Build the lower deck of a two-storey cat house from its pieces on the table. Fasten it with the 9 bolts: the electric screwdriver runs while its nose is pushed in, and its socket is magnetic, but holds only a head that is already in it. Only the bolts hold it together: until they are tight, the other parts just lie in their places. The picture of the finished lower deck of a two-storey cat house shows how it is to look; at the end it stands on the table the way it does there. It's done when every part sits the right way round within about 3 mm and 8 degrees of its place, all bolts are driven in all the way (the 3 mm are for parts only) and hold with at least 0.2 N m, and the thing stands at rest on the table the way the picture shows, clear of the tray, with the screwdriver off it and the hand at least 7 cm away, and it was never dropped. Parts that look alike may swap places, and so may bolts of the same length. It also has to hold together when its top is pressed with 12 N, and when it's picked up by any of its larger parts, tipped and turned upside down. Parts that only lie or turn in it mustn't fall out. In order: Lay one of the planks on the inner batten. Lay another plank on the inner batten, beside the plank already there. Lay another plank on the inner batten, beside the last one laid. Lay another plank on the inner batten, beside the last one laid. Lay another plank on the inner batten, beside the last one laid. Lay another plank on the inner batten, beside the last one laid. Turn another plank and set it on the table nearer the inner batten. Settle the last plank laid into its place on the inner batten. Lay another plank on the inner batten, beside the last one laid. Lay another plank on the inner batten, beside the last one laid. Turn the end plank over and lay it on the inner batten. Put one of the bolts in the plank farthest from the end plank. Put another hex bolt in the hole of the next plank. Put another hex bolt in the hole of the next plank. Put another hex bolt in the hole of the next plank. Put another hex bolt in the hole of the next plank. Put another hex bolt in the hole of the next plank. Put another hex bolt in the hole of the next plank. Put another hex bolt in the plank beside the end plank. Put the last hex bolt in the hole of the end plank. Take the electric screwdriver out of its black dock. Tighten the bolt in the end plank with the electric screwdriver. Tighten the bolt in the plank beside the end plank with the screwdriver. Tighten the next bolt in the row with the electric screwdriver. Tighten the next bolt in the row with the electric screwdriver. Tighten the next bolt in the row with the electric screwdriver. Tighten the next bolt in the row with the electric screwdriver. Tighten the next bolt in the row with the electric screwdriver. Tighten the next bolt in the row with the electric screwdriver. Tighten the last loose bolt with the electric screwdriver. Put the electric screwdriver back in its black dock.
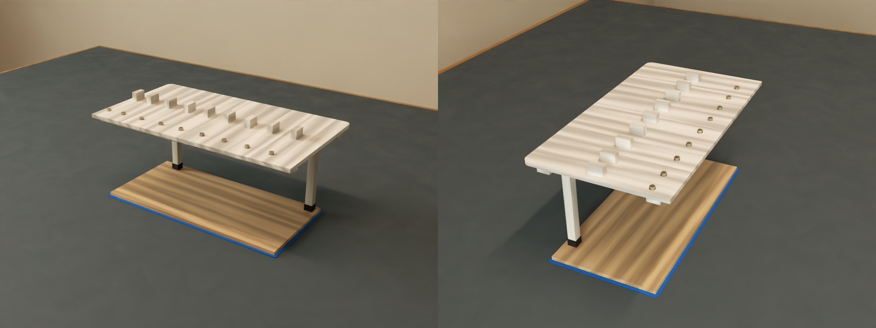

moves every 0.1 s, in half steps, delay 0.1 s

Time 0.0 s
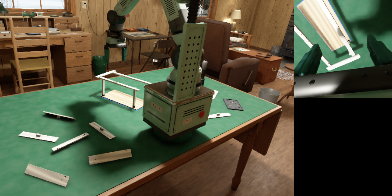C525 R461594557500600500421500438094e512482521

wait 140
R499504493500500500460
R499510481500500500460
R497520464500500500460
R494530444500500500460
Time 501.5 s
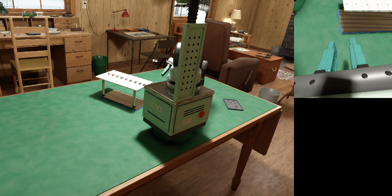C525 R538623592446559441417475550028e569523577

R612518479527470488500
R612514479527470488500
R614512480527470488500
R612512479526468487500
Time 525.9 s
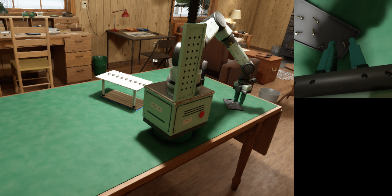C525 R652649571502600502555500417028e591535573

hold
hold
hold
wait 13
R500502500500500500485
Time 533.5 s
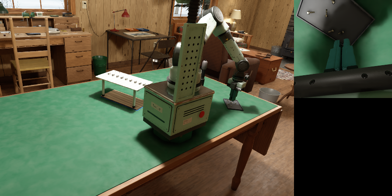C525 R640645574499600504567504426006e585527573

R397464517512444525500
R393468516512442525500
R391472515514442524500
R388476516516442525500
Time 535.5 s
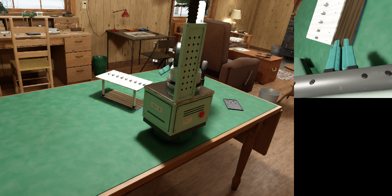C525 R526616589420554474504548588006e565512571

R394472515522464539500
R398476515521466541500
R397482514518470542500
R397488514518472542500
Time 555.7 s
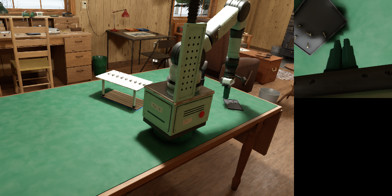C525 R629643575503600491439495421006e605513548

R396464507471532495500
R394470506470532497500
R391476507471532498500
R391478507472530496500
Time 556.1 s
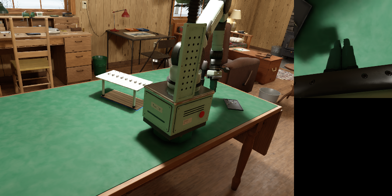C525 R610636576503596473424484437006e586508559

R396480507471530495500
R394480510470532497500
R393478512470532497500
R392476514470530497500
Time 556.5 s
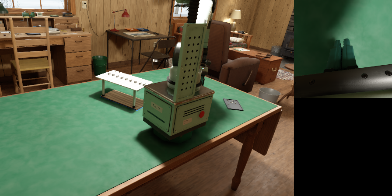C525 R584631577496587451410475463006e573509567

R395476513470528497500
R395476513470528497500
R395476513470528497500
R392476514470528497500e470532525
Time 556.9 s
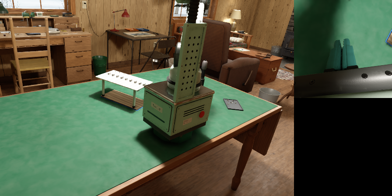C525 R561625580486574434404473490006e562514573

R392476514470526497500
R392472514469526499500
R394470515467526498500
R391468515467524498500
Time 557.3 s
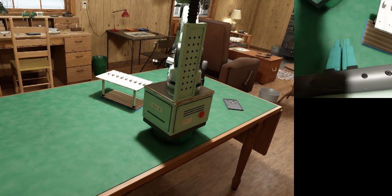C525 R538620583474558423404477514006e555521578

R390468517467524498500
R393470516469524499500
R394474515468522501500
R395478513468522501500
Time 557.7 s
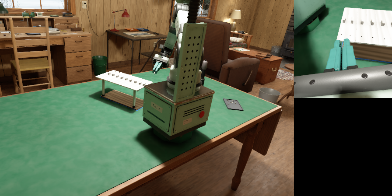C525 R517613586463542417407484534006e547528582

R394484515468520501500
R394494515470516500500
R397508512478514502500
R414524507487510502500
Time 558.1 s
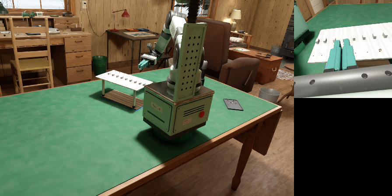C525 R492609589450520416414496550006e539538585

R437538502493506501500
R464538499
R483528498
R495520497
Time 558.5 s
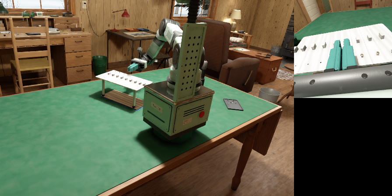C525 R478615590446514417416499554006e532549587

R497512496
R500506500
R500502500
hold
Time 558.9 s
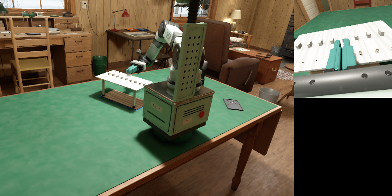C525 R477618589446514417416499555006e532551587

hold
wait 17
R500504500
R500506500
R500506500
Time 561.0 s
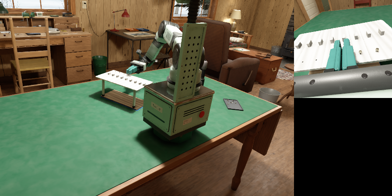C525 R477619589446514417416499554006e532551587

hold
R500502500
hold
R500502500
hold
R500502500
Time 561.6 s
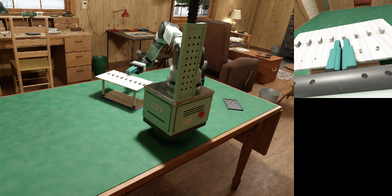C525 R477620589446514417416499554006e532552587

R502502501
R499502502
R499502502
R498504499
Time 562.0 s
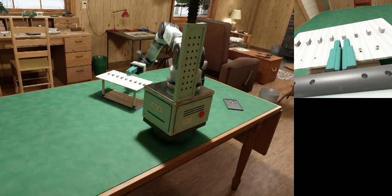C525 R477620589446514417416499554006e532552587

R501506498
hold
R500504500
R500504500
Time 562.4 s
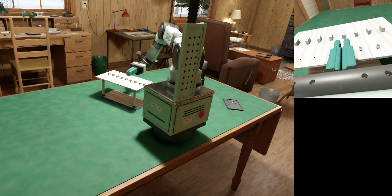C525 R477621589446514417416499555006e532553587

hold
hold
hold
hold
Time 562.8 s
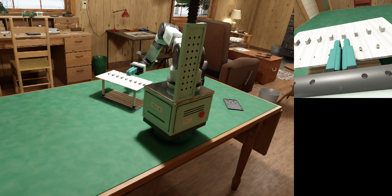C525 R477621589446514417416499554006e532553587

hold
hold
hold
hold
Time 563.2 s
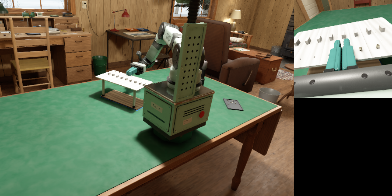C525 R477621589446514417416499554006e532553587

hold
hold
hold
hold
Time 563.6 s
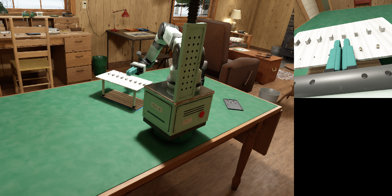C525 R477621589446514417416499554006e532553587

hold
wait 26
R500504500501500498515
R500504500501500498507
hold
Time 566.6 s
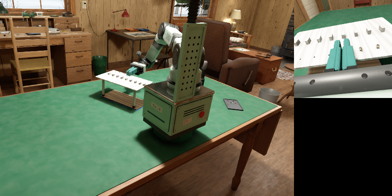C525 R477621589446514417416499554006e531553587

R503492504
R507478508500500500514
R521466512
R542460511502498501500
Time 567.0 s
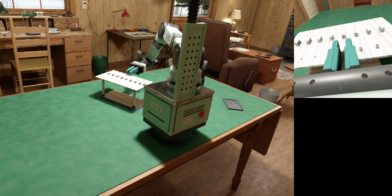C525 R477619590446515417416499554013e532552587

R568468510509496500500
R589478503516490500500
R604492498525486500500
R608504491532480499500e543444487
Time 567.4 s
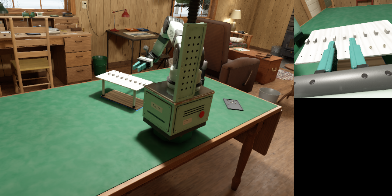C525 R491613592449520416414496551028e539543586

R611510488535478499500
R614514487537476500500
R611520488537474500500
R613522489537472500500
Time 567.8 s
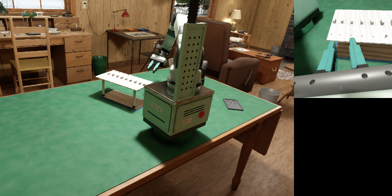C525 R512614590459538417409486538028e548531583

R610524490536472501500
R610524490535472503500
R611524488537470504500
R611522485535470503500
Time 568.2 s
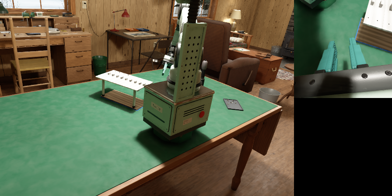C525 R539619588476561425404476512028e555522579

R610520487536470501500
R608518491535470503500
R606516494535468503500
R605516496533468502500
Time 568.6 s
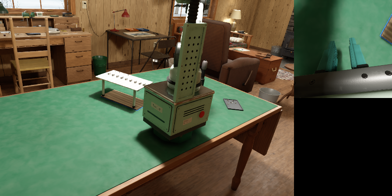C525 R563624585489579439405474483028e563512572

R608514495533466502500
R606514494532466504500
R604514493532466504500
R605516492532466504500
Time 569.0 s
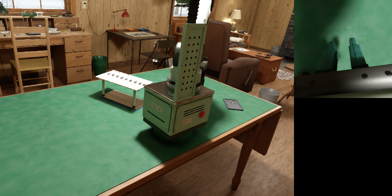C525 R585627584499591459413478455028e573506564

R602518492532466504500
R606520494532466504500
R602522497530468503500
R600526496528470504500
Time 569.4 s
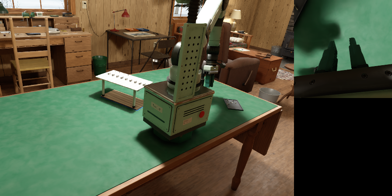C525 R608631583503598481429489431028e587504555

R598530492520478502500
R600534489513488501500
R593540489507494499500
R588544489
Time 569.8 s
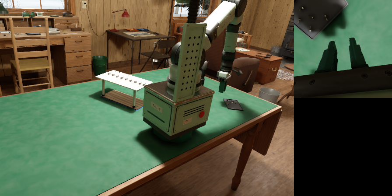C525 R626636581503600496441498419028e604510546

R566544493
R540542494
R520536497
R507526499
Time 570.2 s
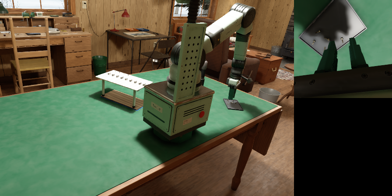C525 R643647579503600498442500418028e614521544

R502514501
hold
hold
hold
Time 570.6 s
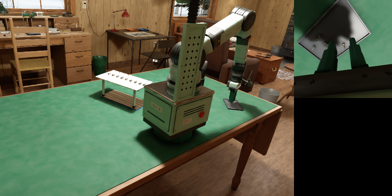C525 R645650579503600498442500418028e615524545

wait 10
R500500500500500500485
R500506500
R500518500
R500526500
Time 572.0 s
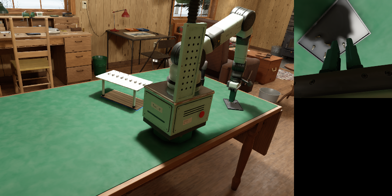C525 R644650579503600498442500418017e615524545

R500528500
R500524500
R502518501
R503510499
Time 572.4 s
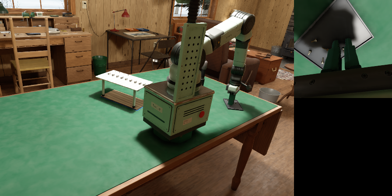C525 R644656579503600498442500418013e616528547

R501504498
hold
R500500500500500500487
hold
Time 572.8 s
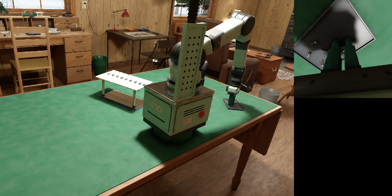C525 R645658579503600498442500418013e617529547

hold
hold
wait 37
R500494500
R497480501
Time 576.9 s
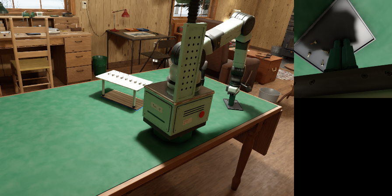C525 R645658579503600498442500418006e617530547

R490466501
R471454502
R448448503499500502500
R425448507
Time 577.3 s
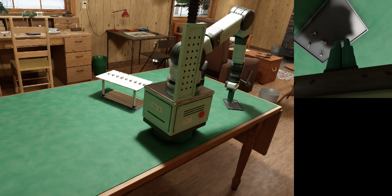C525 R642651580503600498442500418006e614523546

R409452507497502501500
R402458508496504500500
R397462505489512499500
R393466503479524497500
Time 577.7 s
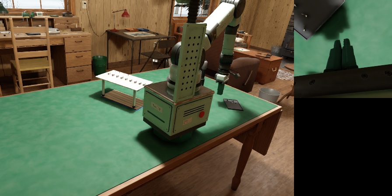C525 R621640581503600496440499420006e602511549

R394472501470532497500
R392476502465536497500
R393478500463538496500
R395478500463538496500
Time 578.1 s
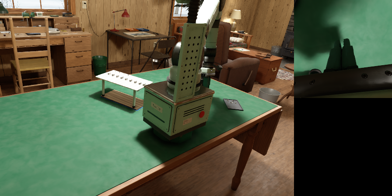C525 R598634581502596474423485438006e582506560

R393478500463538496500e446516536
R389476503463538496500
R388476505463536496500
R388474505463536496500
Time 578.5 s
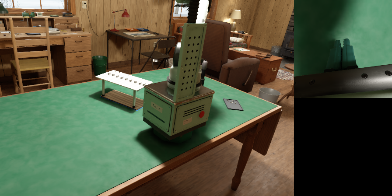C525 R575628581496586449408476468006e568508568

R388474505461536497500
R391474507461534497500
R390472508462534498500
R391468507462532498500
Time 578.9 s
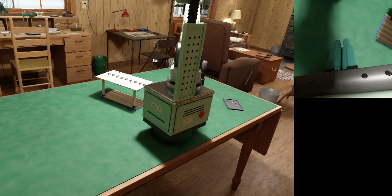C525 R551623582483569430403475499006e558515575

R391468507461532497500
R393468507460530498500
R394470510460530498500
R391470507460528498500
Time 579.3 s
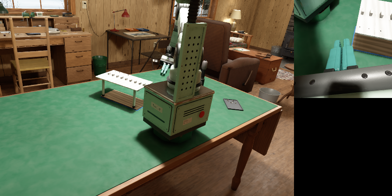C525 R527615584467548418406482528006e551523580

R388474505461528501500
R388480505461526501500
R392488505464522503500
R395502504474516502500
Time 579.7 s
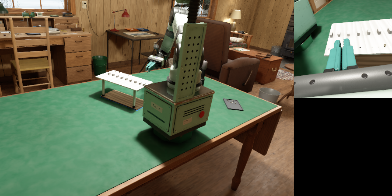C525 R503610585452524416413495548006e544532584

R405518503484510500500
R431530501495506502500
R454534497
R479528497
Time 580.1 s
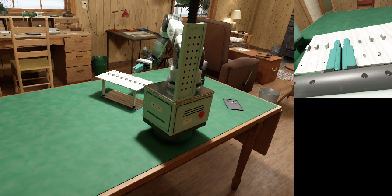C525 R486614585446514417416499554006e536542586

R492522498
R498514499
R500508500
hold
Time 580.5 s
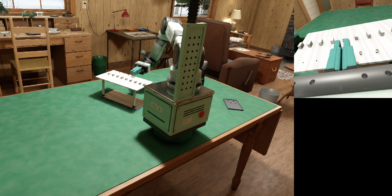C525 R484618585446514417416499554006e535546586

hold
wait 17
R498502499
R498504499
R500506500
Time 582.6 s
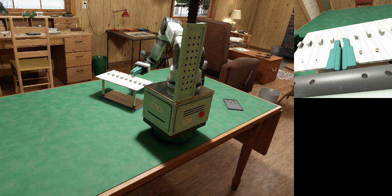C525 R484619585446515417416499554006e535546587

hold
R500502500
hold
hold
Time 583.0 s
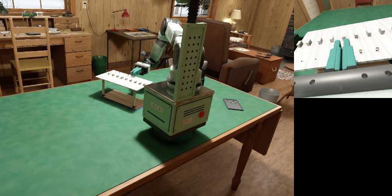C525 R484619585446515417416499554006e534547587

R502500501
hold
R499502502
R498502499
R499504497
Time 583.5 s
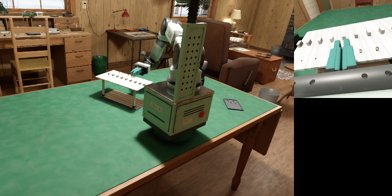C525 R484620585446515417416499554006e534547587

hold
R500504500
R500506500
R500506500
